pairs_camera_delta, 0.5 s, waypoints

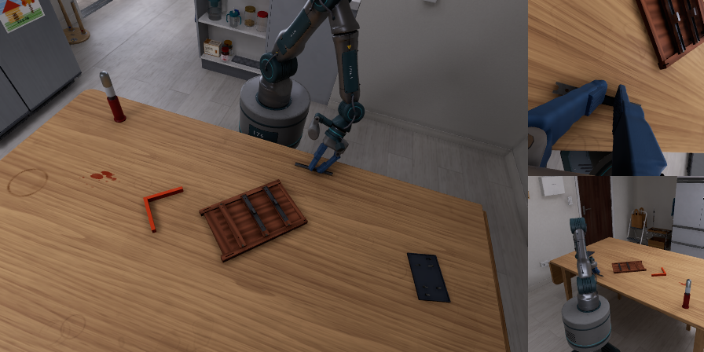R 188 -32 1139, -48 80 37, -88 -46 -14, 16. Base. Camera 887, 9 -61 -79

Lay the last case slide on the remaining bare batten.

position x=+5 y=-42 z=-53 rotation rx=-0.1 ry=+0.0 rz=+0.0 grip=-5
